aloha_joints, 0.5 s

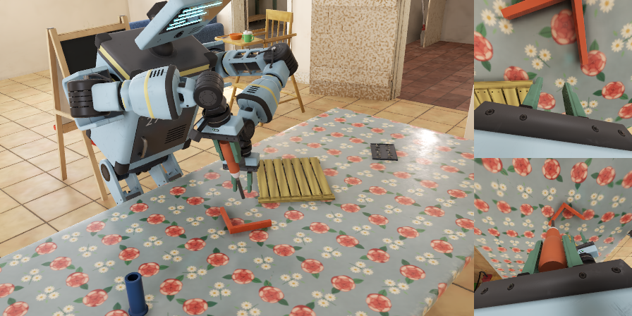R joints 138 32 -103 75 -59 82 114, 589 -158 288, -3 30 -95, -96 -28 -6, 34. L joints 131 9 -120 99 -80 60 25, 456 12 73, 1 -1 -100, -85 -52 0, 37. Torso joints 396. Base. Camera 1407 -921 810, -65 63 -43, 71 71 -4
[2.284, 0.159, -2.103, 1.719, -1.400, 1.046, 0.438, 0.34, 2.407, 0.559, -1.792, 1.317, -1.028, 1.431, 1.993, 0.31, 0.396, 0.000, 0.000, 0.000]

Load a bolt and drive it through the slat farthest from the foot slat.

[2.292, 0.161, -2.098, 1.724, -1.397, 1.050, 0.439, 0.34, 2.368, 0.372, -1.730, 1.265, -0.979, 1.321, 1.930, 0.00, 0.393, 0.000, 0.000, 0.000]
